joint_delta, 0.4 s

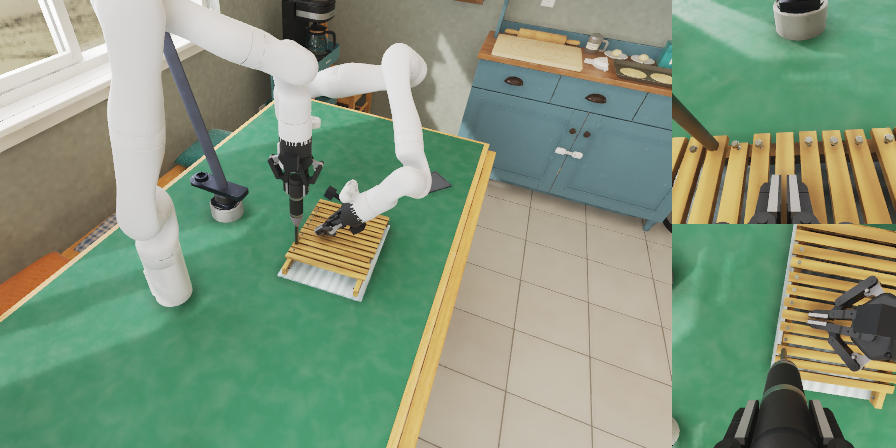R joints 20 12 -35 107 8 64 46, 285 -67 253, 0 0 -100, 97 24 0, 36. L joints 11 65 -39 78 1 77 137, 334 -2 71, -70 -12 -70, -8 99 -10, 4. Camera 678 -801 889, -26 69 -67, 92 40 5

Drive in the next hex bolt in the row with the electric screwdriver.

R502503501508505490495490 L500503502504503491502503
